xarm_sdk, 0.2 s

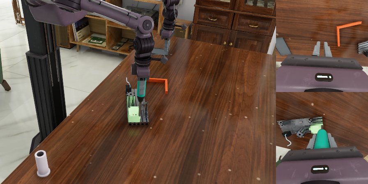R 564 -221 203, 0 -1 -100, 44 -90 1, 36. L 527 302 171, 1 0 -100, 0 -100 0, 12. Base. Camera 908 -1226 873, -28 79 -54, 93 36 4
right.set_servo_cartesian([563.8, -220.5, 202.8, 179.6, 0.0, 26.2])
right.set_gripper_position(278)
left.set_servo_cartesian([526.6, 302.0, 171.0, 179.9, -0.4, -0.2])
left.set_gripper_position(95)
base.move(0.0, 0.0, 0.0)

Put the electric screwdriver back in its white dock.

right.set_servo_cartesian([564.2, -220.4, 225.0, 179.8, -0.1, 26.2])
right.set_gripper_position(203)
left.set_servo_cartesian([526.3, 301.8, 171.6, 179.9, -0.5, -0.2])
base.move(0.1, -0.2, 0.0)
